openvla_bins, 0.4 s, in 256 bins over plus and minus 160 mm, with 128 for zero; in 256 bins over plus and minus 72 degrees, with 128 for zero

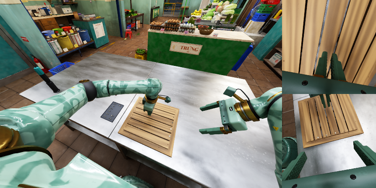R 272 109 409, -54 39 75, 42 -64 64, 110. L 55 114 582, 1 71 71, -38 66 -65, 10. Base. Head 23 46. Camera 561, 0 -70 -72

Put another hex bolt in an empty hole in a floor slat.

128 128 128 128 128 128 254 60 111 148 142 103 151 24 128 128 128 128 128
